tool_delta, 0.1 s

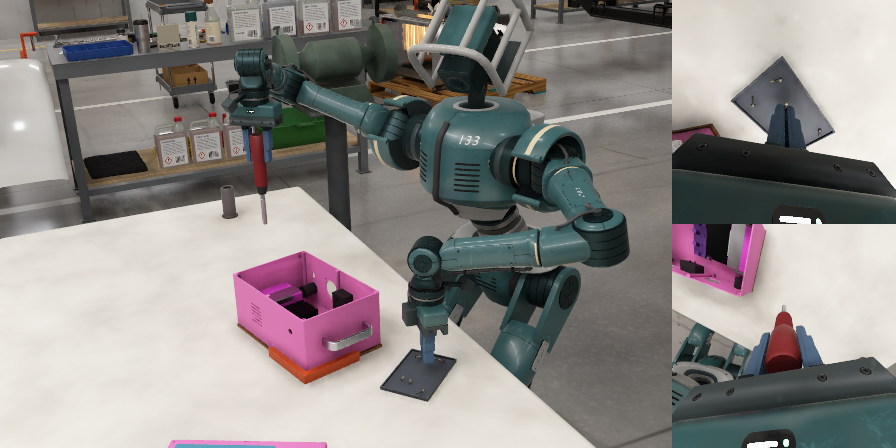R -198 506 1680, 0 100 -2, -94 0 35, 34. L 136 798 1280, 0 100 0, 19 0 -98, 2. Base. Camera 833, -2 38 93, 100 5 0

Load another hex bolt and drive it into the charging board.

R501497499500500500466 L500499499501500498498 B500500500
